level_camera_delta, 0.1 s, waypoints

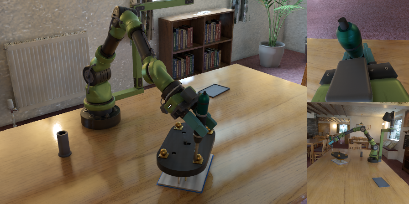R 138 479 872, 65 57 -50, -64 6 -77, 35. Camera 718, -1 42 91, 100 2 0

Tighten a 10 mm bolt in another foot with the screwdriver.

R492498516489500494465
